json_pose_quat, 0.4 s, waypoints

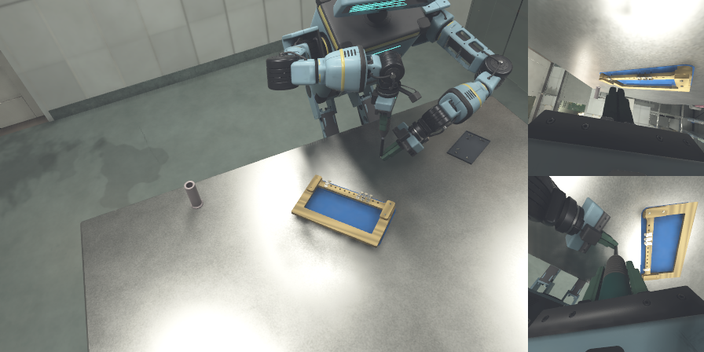R 466 -147 263, 2 1 -100, 72 -69 0, 36. L 470 -132 101, -8 -82 -57, 99 -10 0, 2. Base. Camera 1320 -745 1197, -65 14 -75, 33 93 -12
{"right": {"position": [0.466, -0.147, 0.263], "rotation": [0.002, -0.919, -0.394, -0.009], "gripper": 0.036}, "left": {"position": [0.470, -0.132, 0.101], "rotation": [0.309, 0.658, 0.594, -0.344], "gripper": 0.002}, "base": [0.000, 0.000, 0.000]}

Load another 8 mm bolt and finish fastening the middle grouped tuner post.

{"right": {"position": [0.466, -0.147, 0.265], "rotation": [0.001, -0.919, -0.394, -0.008], "gripper": 0.000}, "left": {"position": [0.470, -0.132, 0.100], "rotation": [0.309, 0.658, 0.595, -0.343], "gripper": 0.017}}
